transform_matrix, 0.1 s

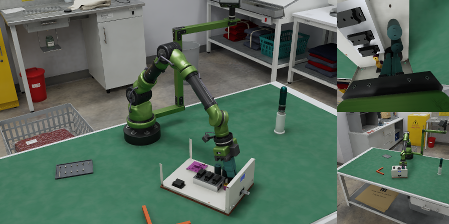R 503 135 57, 25 12 -96, -45 89 0, 5. Camera 1417 -569 905, -79 40 -46, 47 88 -4
matrix: -0.860 -0.446 0.247 0.503 -0.430 0.895 0.119 0.135 -0.274 -0.004 -0.962 0.057; gripper: 0.005

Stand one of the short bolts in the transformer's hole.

matrix: -0.860 -0.446 0.247 0.503 -0.430 0.895 0.119 0.135 -0.274 -0.004 -0.962 0.056; gripper: 0.006
